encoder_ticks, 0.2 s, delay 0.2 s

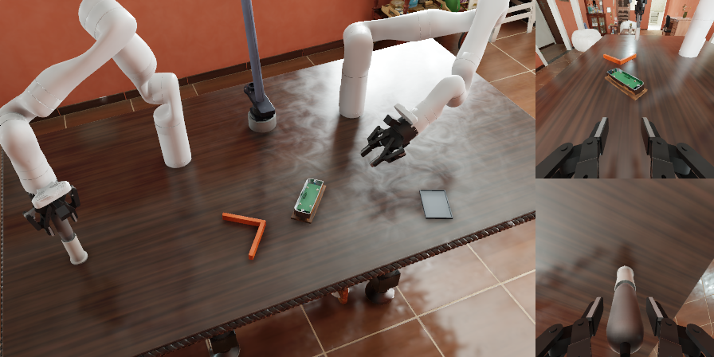R joints -23 35 43 96 -27 60 98, 359 -689 159, 0 1 -100, 40 -92 -1, 58. L joints -68 78 -66 123 13 28 95, 399 214 98, 7 -88 -47, -100 -8 0, 45. Camera 1359 -447 1132, -68 23 -70, 36 93 -4
1784,2446,2535,3140,1738,2732,3168,58,1277,2937,1302,3448,2195,2368,3129,45

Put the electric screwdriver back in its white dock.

1798,2386,2558,3080,1793,2833,3121,58,1277,2937,1302,3448,2195,2368,3129,45
